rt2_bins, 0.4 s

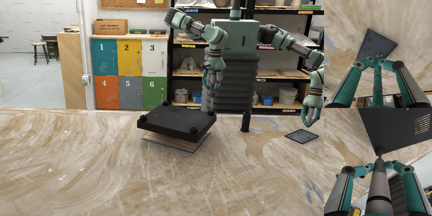R 547 -175 247, 1 3 -100, -97 -25 -2, 22, tips 0 -17 144, 21 11 146, -14 8 145. L 547 315 62, 25 -12 -96, -5 99 -14, 0, tips 0 3 145, 4 -2 145, -6 -4 147. Base. Camera 1805 -383 641, -93 -3 -38, -4 100 1

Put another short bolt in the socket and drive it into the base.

0 128 128 125 128 128 128 216 128 128 128 128 128 128 128 128 128 128 128 128 128 128 128 164 128 128 128 128 128 128 128 128 128 128 128 128
